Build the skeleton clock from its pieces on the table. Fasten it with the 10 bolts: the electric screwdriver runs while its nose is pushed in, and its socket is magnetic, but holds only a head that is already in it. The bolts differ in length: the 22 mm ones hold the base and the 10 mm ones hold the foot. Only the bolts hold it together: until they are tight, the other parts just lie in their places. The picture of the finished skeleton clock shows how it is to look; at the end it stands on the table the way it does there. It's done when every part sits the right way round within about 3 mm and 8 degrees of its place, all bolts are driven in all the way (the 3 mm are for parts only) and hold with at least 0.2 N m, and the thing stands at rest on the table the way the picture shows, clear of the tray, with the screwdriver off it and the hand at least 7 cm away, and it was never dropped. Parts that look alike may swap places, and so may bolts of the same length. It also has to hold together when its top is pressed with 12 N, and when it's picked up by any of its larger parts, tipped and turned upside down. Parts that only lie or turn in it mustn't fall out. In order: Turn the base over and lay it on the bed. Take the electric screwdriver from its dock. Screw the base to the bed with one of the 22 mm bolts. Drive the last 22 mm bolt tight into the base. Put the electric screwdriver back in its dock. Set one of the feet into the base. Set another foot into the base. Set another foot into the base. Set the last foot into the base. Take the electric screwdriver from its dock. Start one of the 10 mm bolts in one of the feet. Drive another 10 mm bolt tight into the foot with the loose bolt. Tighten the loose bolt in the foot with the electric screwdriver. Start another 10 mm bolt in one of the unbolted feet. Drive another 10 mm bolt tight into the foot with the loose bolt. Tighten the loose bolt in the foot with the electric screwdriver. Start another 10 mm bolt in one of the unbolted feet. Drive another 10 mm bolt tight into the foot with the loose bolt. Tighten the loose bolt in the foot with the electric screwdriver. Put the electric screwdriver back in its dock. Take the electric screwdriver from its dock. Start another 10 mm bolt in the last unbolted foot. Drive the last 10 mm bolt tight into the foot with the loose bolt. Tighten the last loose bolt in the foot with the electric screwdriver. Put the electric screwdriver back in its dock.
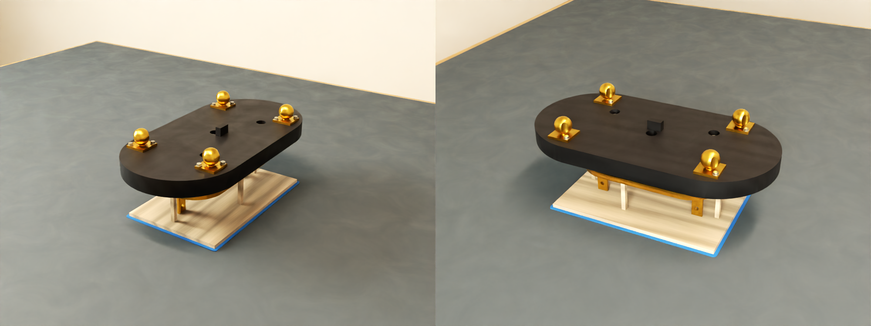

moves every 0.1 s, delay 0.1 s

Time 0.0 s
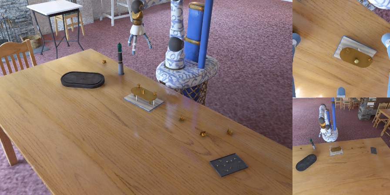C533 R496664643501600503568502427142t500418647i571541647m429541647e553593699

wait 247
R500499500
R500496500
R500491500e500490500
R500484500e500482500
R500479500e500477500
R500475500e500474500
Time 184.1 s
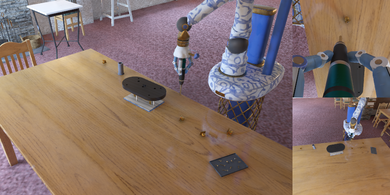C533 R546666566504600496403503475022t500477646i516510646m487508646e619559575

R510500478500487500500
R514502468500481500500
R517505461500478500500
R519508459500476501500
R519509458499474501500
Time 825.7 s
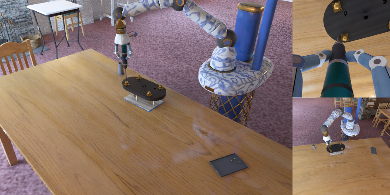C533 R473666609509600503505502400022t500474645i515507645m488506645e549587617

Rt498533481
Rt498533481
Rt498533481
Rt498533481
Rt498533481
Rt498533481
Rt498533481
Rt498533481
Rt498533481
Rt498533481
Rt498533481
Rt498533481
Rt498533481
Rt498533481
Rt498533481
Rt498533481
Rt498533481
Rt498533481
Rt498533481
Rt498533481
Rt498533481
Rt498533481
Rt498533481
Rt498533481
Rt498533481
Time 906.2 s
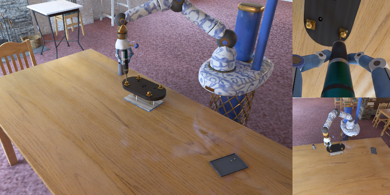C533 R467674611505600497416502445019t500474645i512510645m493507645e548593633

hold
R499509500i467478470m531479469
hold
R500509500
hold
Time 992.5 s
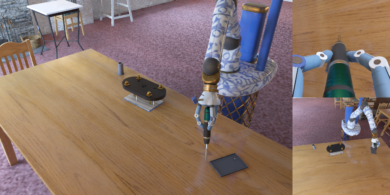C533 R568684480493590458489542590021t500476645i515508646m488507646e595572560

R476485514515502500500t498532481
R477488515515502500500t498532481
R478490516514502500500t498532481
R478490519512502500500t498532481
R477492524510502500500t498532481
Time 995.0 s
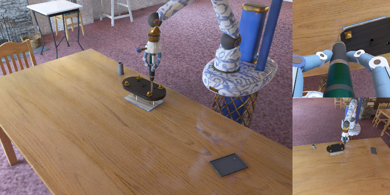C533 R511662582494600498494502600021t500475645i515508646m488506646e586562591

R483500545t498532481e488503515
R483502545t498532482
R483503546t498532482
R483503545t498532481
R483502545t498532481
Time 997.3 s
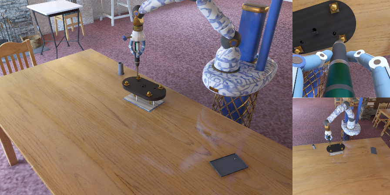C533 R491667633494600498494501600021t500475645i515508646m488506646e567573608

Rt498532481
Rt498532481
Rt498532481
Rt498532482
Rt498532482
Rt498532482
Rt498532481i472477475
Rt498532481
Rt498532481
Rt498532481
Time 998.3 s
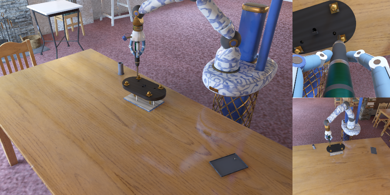C533 R491667633494600498494501600021t500475645i515508646m488506646e567573608

Rt498532481
Rt498532481m529476473
Rt498532481
Rt498532481
Rt498532481
Rt498532481
Rt498532481
R501499501t498532481
R502500501t498532481
R503501501t498532481
R504502502t498532481
R504503503t498532481
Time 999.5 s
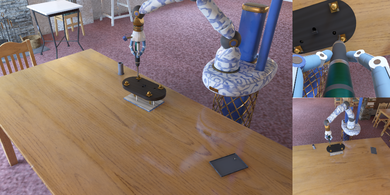C533 R491667634494600498494501600021t500475645i515508646m488506646e567573609

R503503502t498532481
R502503501t498532481
R501503500t498532481
R500502500t498532481
R500501500t498532481
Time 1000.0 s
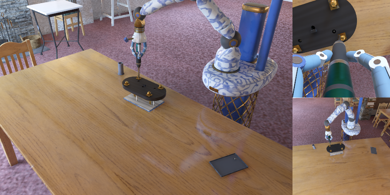C533 R493670635494600498494501600021t500475645i515508646m488506646e567573609

Rt498532481
R501500499t498532481
R500501499t498532481
Rt498532481
Rt498532481
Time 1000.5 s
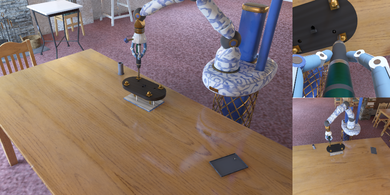C533 R493671635494600498494501600021t500475645i515508646m488506646e567573609

Rt498532481
Rt498532481
Rt498532481
Rt498532481
Rt498532481
Rt498532481
Rt498532481
Rt498532481
Rt498532481
Rt498532481
Rt498532481
Rt498532481
Rt498532481
Rt498532481
Rt498532481
Rt498532481m529475472
Rt498532481
Rt498532481
Rt498532481
Rt498532481
Rt498532481
Rt498532481
Rt498532481
Rt498532481
Rt498532481
Rt498532481
Rt498532481
Rt498532481
R500498501t498532481
R500499501t498532481
Rt498532481
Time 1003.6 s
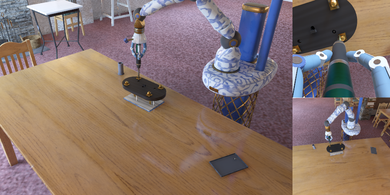C533 R493671635494600498494501600021t500475645i515508646m488506646e567573609

R500501500t498532481
R500502500t498532481
R500502500t498532481i473478475
R500502500t498532481
R500503500t498532481
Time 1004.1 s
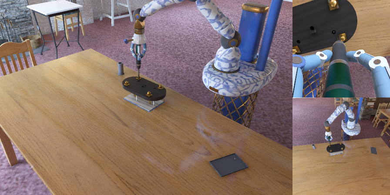C533 R493672635494600498494501600021t500475645i515508646m488506646e566573609

R500504500t498532482
Rt498532482
R500503500t498532482
Rt498532482
R500502499t498532482
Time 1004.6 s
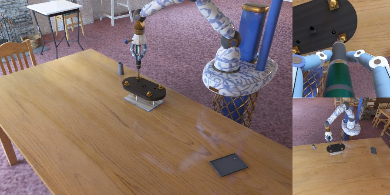C533 R493672635494600498494501600021t500475645i515508646m488506646e566574609

R501502499t498532482
R501502500t498532482
R501502501t498532482
Rt498532482
R500502501t498533482m529476473
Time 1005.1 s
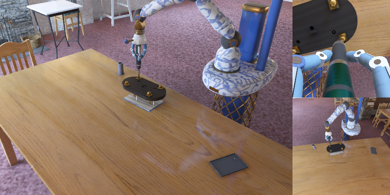C533 R493672635494600498494501600021t500475645i515508645m488506646e566573609

R499502501t498533482
R499502500t498533482i473478476
R499502499t498533482
Rt498532482
R500502499t498532482
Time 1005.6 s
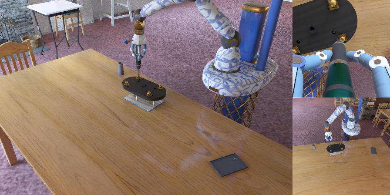C533 R492672635494600498494502600021t500475645i515508646m488506646e566574609

R501502500t498533482
Rt498533482
R500502500t498533481
Rt498533481
Rt498532481
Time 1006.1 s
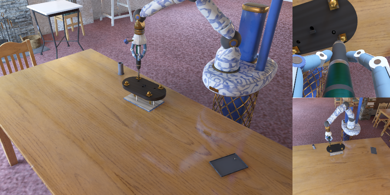C533 R493672635494600498494501600021t500475645i515508646m488506646e566574609

Rt498532481
Rt498532481
R500500500t498533481
R501497500t498533481
R501494500t498532481
R500490499t498533481
R502486498t498533481
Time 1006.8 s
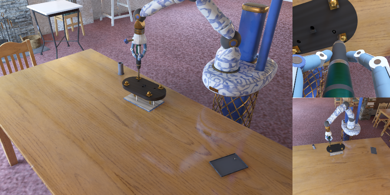C533 R493672635494600498494501600021t500475645i515508646m488506646e567573609

R503486496t498533481
R503488495t498533481
R503490496t498533481
R502495498t498533481
R501498499t498533481
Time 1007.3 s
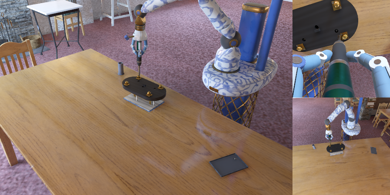C533 R494665633494600498494501600021t500475645i515508646m488506646e570570608

Rt498533481
Rt498533481
Rt498533481
Rt498533481
Rt498533481
Rt498533481
Rt498533481
Rt498533481
Rt498533481
Rt498533481
Rt498533481
Rt498533481
Rt498533481
Rt498533481
Rt498533481
Rt498533481m529475472
Rt498533481
Rt498533481
Rt498533481
Rt498533481
Rt498533481
Rt498533481
Rt498533481
Rt498533481
Rt498533481
Rt498533481
Rt498533481i474477477
Rt498533481
Rt498533481
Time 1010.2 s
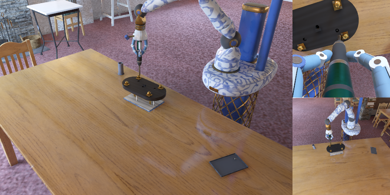C533 R494665633494600498494501600021t500475645i516508646m488506646e570570608

Rt498533481
Rt498533481
Rt498533481
Rt498533481
Rt498533481
Rt498533481
Rt498533481
Rt498533481
Rt498533481
Rt498533481
Rt498533481
Rt498533481
Rt498533481
Rt498533481i474478477
Rt498533481
Rt498533481
Rt498533481
Rt498533481
Rt498533481
Rt498533481
Rt498533481
Rt498533481
Rt498533481
Rt498533481
Rt498533481
Rt498533481
Rt498533481
Rt498533481
Rt498533481
R501497499t498533481
R503496496500499500500t498533481
R508497490500494500500t498533481
R513497484500490500500t498533481
R520499476501486499500t498533481
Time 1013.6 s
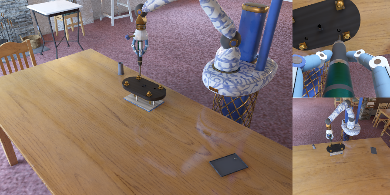C533 R496664630494600498490501600022t500475645i516508646m488506646e572569607

R525501468501481499500t498533481
R527503465500479499500t498533481e521487497
R527505464500478499500t498533481
R527505464500478499500t498533481
R528504463500479499500t498533481
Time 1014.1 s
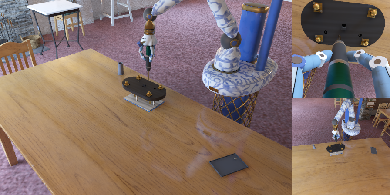C533 R507666613496600498456500590022t500475645i516508646m488506646e582562604

R529504462499479499500t498533481
R529504462499478499500t498533481
R530505462500478499500t498533481
R531506463500479499500t498533481
R532506463500479499500t498533481
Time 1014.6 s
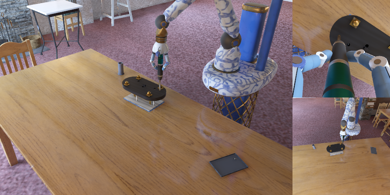C533 R521669590497600497423500564021t500475645i516508646m488506646e591558600

R531506462500478499500t498533481
R530506461499478499500t498533481
R529506461499479499500t498533481
R529506461500478499500t498533481
R528506462500478499500t498533481
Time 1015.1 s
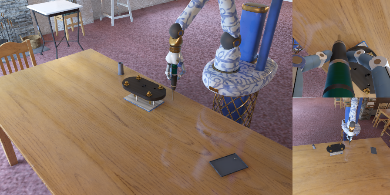C533 R537674566500600497404501527021t500475645i516508646m488506646e597557595

R529506462499479499500t498533481
R530506463499479499500t498533481
R531507463499478499500t498533481
R531508464499478499500t498533481
R531507464499478499500t498533481
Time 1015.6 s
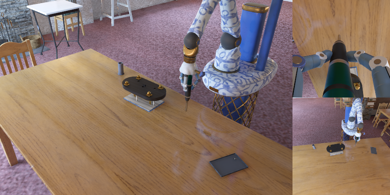C533 R554678542502600497401501485021t500475645i516508646m488506646e597558588

R531507463499479499500t498533481
R531507462499479499500t498533481
R530508462499478499500t498533481i474478478e493510480
R530508463499478500500t498533481
R531508464499478500500t498533481
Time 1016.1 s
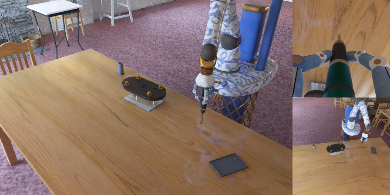C533 R572683519504600498416502446021t500475645i516508646m488506646e595562577

R532507463499479499500t498533481
R531507462499479499500t498533481
R531507463499478500500t498533481
R531507465499478500500t498533481
R530507465498479499500t498533481
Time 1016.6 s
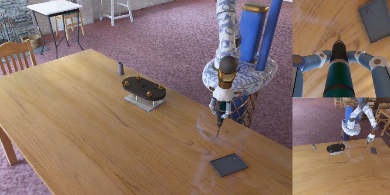C533 R591688496505600500446502416021t500475645i516508646m488506646e595571562

R529508466498479499500t498533481
R525508470499482500500t498533481
R521508475499486500500t498533481
R514507484499491500500t498533481
R508505492499495500500t498533481
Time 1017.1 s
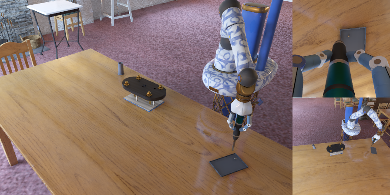C533 R608693478506600501479502402021t500475645i516508646m488506646e597581549

R503501497499498500500t498533481
Rt498533481
Rt498533481
Rt498533481
Rt498533481
Rt498533481
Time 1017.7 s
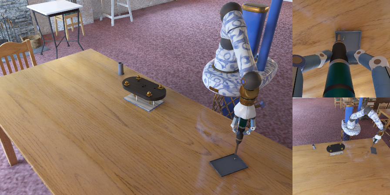C533 R610694475505600500484501401021t500475645i516508646m488506646e598583547

Rt498533481
Rt498533481
Rt498533481
Rt498533481
Rt498533481
Rt498533481
Rt498533481
Rt498533481
Rt498533481
Rt498533481
Rt498533481
Rt498533481
Rt498533481
Rt498533481
Rt498533481
Rt498533481
Rt498533481
Rt498533481
Rt498533481
Rt498533481
Rt498533481
Rt498533481
Rt498533481
Rt498533481
Rt498533481
Rt498533481
Rt498533481
Rt498533481
Rt498533481i474479478
Rt498533481
Rt498533481
Rt498533481
Rt498533481
Rt498533481
Rt498533481
Rt498533481
Rt498533481
Rt498533481
Rt498533481
Rt498533481
Rt498533481
Rt498533481
Rt498533481
Rt498533481
Rt498533481
Rt498533481
Rt498533481
Rt498533481
Rt498533481
Rt498533481
Rt498533481
Rt498533481
Rt498533481
Rt498533481
Rt498533481
Rt498533481
Rt498533481
Rt498533481
Rt498533481
Rt498533481
Rt498533481
Rt498533481
Rt498533481
Rt498533481
Rt498533481
Rt498533481i474479479
Rt498533481
Rt498533481
Rt498533481
Rt498533481
Rt498533481
Rt498533481
Rt498533481
R500499500t498533481
R499499498t498533481
R498499495t498533481
R497500492t498533481e494508496
R496500491t498533481
R496500491t498533481
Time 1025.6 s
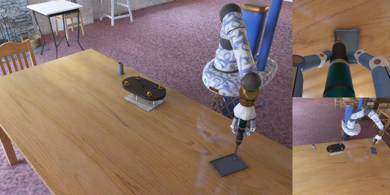C533 R609695473505600500484501401021t500475645i516508646m488506646e596585546

R498502494t498533481
R499502497t498533481
R499502499t498533481
R499502500t498533481
R500501501t498533481
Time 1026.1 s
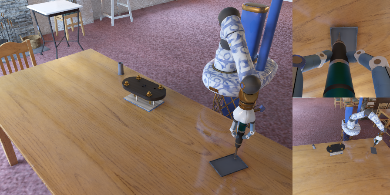C533 R608696470505600500484501401021t500475645i516508646m488506646e596588544

R500501501t498533481
R500500500t498533481
Rt498533481
Rt498533481
Rt498533481
Rt498533481
Rt498533481
Rt498533481
R500500500500501500500t498533481
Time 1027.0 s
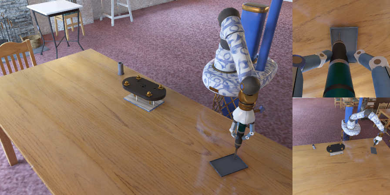C533 R608697470505600500484501401021t500475645i516508646m488506646e596588544

R501500499500504500500t498533481
R503500498500510500500t498533481
R505500497499516500500t498533481
R505500496499519500500t498533481
R505500495500521500500t498533481
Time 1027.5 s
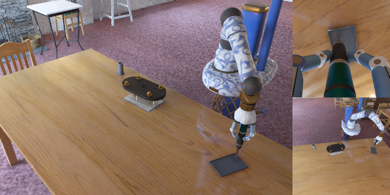C533 R608697469505600499466500406021t500475645i516508646m488506646e598588543

R505500494500522499500t498533481
R505500494499522500500t498533481
R505500494499523500500t498533481
R506500495500523500500t498533481
R506500495500521500500t498533481
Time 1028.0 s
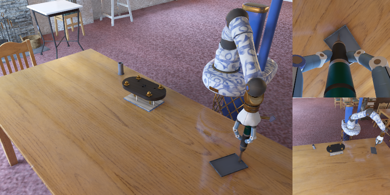C533 R609697467504600496429501429021t500475645i516508646m488506646e603588541

R506500495499520500500t498533481
R506500497499517500500t498533481
R504500498500512500500t498533481
R502500498500507500500t498533481
Rt498533481
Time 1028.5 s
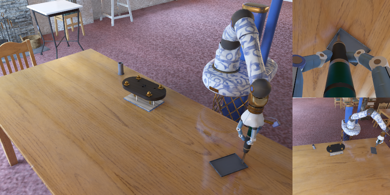C533 R610697467503600496411501454021t500475645i516508646m488506646e609589539

Rt498533481
Rt498533481
Rt498533481
Rt498533481
Rt498533481
Rt498533481
Rt498533481
Rt498533481
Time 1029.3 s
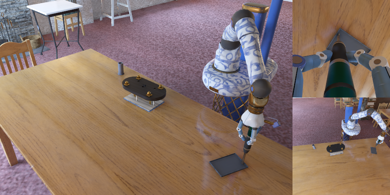C533 R610697466503600495411500455021t500475645i516508646m488506646e609589539

Rt498533481
Rt498533481
Rt498533481
Rt498533481
Rt498533481
Rt498533481
Rt498533481
Rt498533481
Rt498533481
Rt498533481
Rt498533481
Rt498533481
Rt498533481
Rt498533481
Rt498533481
Rt498533481
Rt498533481
R501500501499501499500t498533481
R502500501499502499500t498533481
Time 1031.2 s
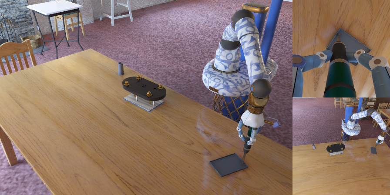C533 R610697466503600495411500455021t500475645i516508646m488506646e609589539

R503500502499503500500t498533481
R503501502499503499500t498533481
R503501500499502499500t498533481
R503501498499502499500t498533480
R504501497t498533480
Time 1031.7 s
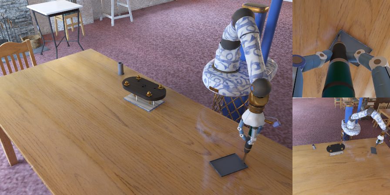C533 R611697467503600493409500459021t500475645i516508646m488506646e610588540

R503501497t498533481
R503501496t498533480m528475473
R503501496t498533480m528475474
R502500497t498533480m527476474
R501500498t498534480
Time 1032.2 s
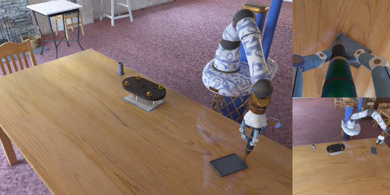C533 R613697465504600493408501460021t500475645i516507646m489506645e611589539

Rt498534480m528475473
Rt498534480m528475474
Rt498534480
Rt498534480
Rt498534480i473480478
Rt498534480
Rt498534480
Rt498534480
Rt498534480
Rt498534480
Rt498534480
Rt498534480
Rt498534480
